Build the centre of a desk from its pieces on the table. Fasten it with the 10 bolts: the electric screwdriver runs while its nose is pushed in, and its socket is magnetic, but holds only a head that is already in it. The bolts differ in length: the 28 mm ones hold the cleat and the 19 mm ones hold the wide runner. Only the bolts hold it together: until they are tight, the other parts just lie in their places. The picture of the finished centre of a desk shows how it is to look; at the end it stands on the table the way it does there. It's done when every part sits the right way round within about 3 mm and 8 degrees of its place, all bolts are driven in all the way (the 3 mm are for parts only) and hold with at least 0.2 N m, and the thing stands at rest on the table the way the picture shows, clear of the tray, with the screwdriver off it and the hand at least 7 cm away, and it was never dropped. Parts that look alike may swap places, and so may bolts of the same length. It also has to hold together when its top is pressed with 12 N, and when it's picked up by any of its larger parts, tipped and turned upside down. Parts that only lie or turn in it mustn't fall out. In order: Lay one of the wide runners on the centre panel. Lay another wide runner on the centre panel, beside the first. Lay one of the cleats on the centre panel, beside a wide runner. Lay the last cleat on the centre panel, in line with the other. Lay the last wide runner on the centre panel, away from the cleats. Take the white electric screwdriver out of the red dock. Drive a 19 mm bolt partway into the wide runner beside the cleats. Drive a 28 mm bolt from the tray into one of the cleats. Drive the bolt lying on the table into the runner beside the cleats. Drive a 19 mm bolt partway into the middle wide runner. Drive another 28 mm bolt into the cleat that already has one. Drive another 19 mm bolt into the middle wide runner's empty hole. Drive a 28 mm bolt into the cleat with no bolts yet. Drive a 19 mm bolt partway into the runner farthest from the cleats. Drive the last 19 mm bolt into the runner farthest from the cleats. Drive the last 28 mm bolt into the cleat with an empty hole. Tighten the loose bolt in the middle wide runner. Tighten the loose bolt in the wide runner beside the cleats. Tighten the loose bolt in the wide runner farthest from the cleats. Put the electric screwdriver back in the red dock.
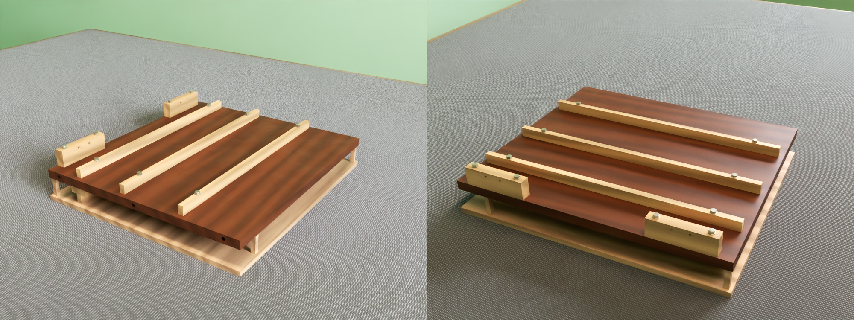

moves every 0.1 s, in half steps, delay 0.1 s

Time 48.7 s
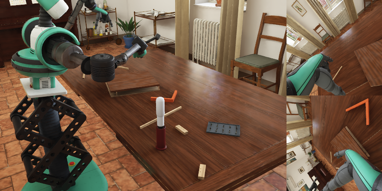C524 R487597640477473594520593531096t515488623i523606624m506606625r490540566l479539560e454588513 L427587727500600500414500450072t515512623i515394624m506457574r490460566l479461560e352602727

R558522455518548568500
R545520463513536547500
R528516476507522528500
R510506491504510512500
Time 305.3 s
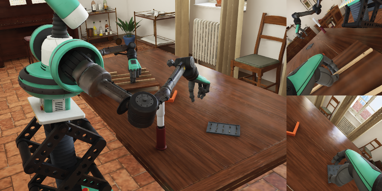C524 R553639547500600501576499565036t514521624i523572626m506572626r490540566l479539559e493608459 L473664669498600492478507597004t515464624i524445626m507446625r490459561l478460555e403613654

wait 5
Lt500497499
Lt500499500i500501500m500501500
Lt500501500i500499500m500499500
Lt500501500
Lt500502500i500498500m500498500
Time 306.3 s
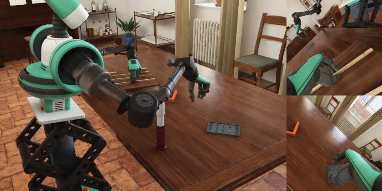C524 R553639547500600501576499565036t514521624i523572626m506572626r490540566l479539559e493608459 L473664669498600492478507597006t515465624i524444626m507445625r490459561l478460555e403613654

Lt500502500i500497500m500497500
Lt500505500i500495500m500495500
Lt500510500i500491500m500491500r500500502l500500502
Lt500510500i500493500
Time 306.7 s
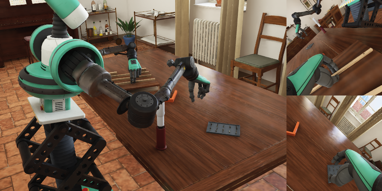C524 R553639547500600501576499565036t514521624i523572626m506572626r490540566l479539559e493608459 L473664669498600492478507597013t515468624i524440626m507440625r490459561l478460555e403613654

Lt500509500r500500502
L500498500r500500502l500500502
L498492499r500500502
L498486499t500499500r500500502
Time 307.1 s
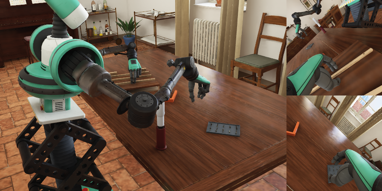C524 R553639547500600501576499565036t514521624i523572626m506572626r490540566l479539559e493608459 L473664669498600492478507597029t515478624i524434626m507434625r490459564l478460558e403613654

L498474499t500495500l501501501
L500464500
L500466500t500496500
L500474500
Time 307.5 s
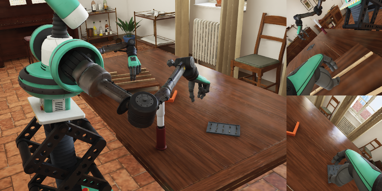C524 R553639547500600501576499565036t514521624i523572626m506572626r490540566l479539559e493608459 L473657669498600493478507597024t515473624i524434626m507434625r490459566l479461559e402611655

L500486500
L500494500
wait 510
Lt503499501i501495501m499499500
Lt522490499i503479501m500485504r500502506l500500501
